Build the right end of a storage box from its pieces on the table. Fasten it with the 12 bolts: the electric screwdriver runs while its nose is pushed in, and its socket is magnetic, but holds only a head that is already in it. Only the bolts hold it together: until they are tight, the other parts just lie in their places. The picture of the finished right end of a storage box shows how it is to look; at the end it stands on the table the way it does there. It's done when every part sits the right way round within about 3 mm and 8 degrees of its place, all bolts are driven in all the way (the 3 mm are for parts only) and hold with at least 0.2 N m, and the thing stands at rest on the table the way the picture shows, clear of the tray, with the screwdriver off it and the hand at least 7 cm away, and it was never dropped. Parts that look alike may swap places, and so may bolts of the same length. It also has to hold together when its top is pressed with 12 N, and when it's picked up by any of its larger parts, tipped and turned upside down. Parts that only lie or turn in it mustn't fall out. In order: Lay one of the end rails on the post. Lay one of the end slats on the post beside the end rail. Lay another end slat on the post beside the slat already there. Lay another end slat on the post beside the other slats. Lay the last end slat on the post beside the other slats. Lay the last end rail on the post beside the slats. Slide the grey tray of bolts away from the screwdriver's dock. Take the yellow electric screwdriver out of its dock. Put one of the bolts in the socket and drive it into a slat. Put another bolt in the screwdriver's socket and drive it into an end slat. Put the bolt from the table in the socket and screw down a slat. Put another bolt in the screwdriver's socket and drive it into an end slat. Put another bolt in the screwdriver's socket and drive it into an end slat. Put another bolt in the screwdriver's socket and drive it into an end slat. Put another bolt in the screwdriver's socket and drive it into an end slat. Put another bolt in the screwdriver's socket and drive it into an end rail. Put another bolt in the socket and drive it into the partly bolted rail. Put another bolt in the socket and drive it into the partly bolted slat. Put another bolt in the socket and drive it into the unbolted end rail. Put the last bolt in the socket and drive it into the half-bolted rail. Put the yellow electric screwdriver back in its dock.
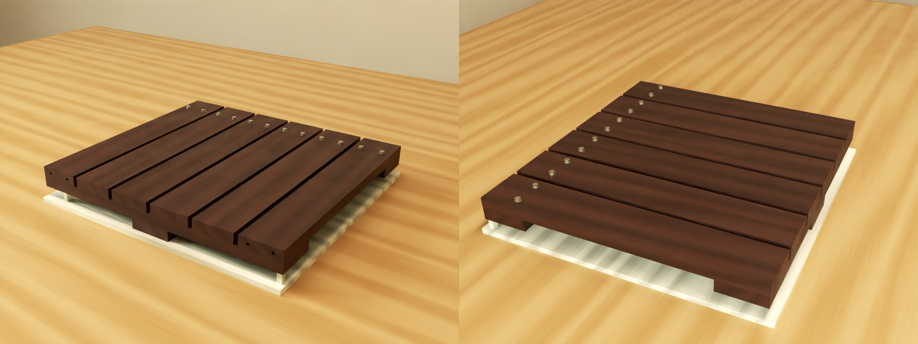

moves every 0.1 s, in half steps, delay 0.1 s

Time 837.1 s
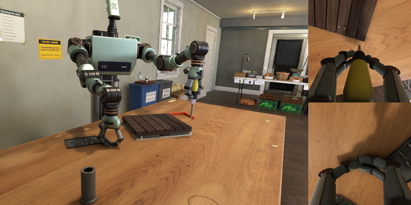C513 R457604481499600504404498528000t500493629i512506630m488506630e414537549 L556545524496600497583505556023t500521645i512481646m488480646e518512594

Rt500509493i500493495m500492495
R498500503t500512492i500491494m500490494
Rt500508494i500493496m500494496
Rt500506496i500495498m500497498
Rt500504498i500497499m500499500
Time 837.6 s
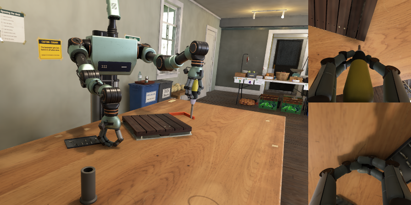C513 R457604481499600504404498528000t500495627i512504629m488501628e414536549 L556545524496600497583505556023t500521645i512481646m488480646e518512594

R495494504t500501500i500499500m500501501
R496488502
R496478502i500499500
R497464501
R496458502
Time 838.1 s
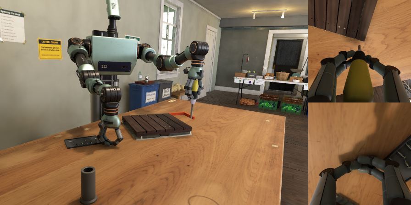C513 R457602481499600504404498528000t500495628i512504629m488503630e414537550 L556546524496600498583505556023t500521645i512481646m488480646e518512594

R497454501
R499462502
hold
R498494503
hold
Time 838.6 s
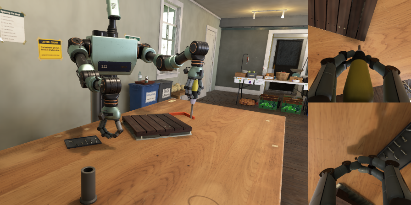C513 R457594481499600504404498528000t500495628i512504630m488503630e414537550 L556546524496600497583505556023t500521645i512481646m488480646e518512594

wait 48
R498496503
R498490503 L497488505
R498476503e501472496 L497474505e501470498
R498460503e501452496 L498458503e501452498
R498448503e501438496 L498446503e501440498
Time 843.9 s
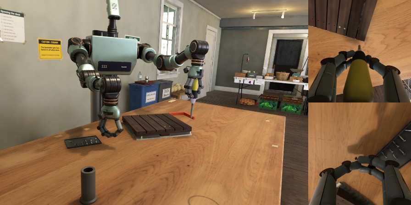C513 R457590481499600504404498528000t500495628i512504630m488503630e414533550 L556542524496600498583505556023t500521645i512481646m488480646e518508594

R497442505e501434496 L497440505e501434498
R498436503e501426496 L497434505e501428498
R498430503e499418497 L498428503e500422500
R497432505e498416499 L497432505e499424502
R497436505e497416501 L497434505e499426502
